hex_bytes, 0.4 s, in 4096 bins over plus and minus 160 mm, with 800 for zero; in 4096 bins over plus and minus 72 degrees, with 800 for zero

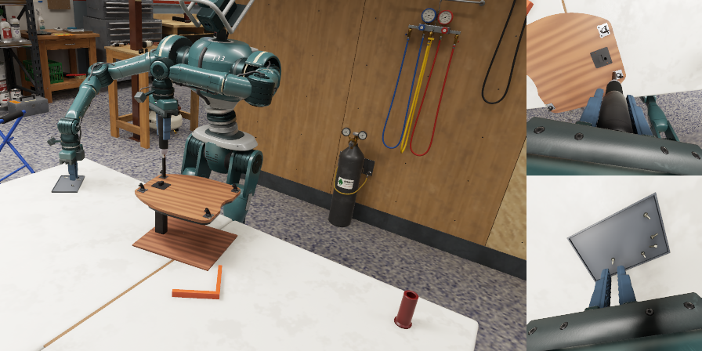R -684 759 1511, 0 100 0, 2 0 100, 12. L -279 465 1285, 1 100 -1, -61 1 79, 35. Base. Camera 808, 4 41 91, 100 -10 0

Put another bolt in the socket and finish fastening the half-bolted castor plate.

800800800800800800E477EF7D77FC800800800D08800800800
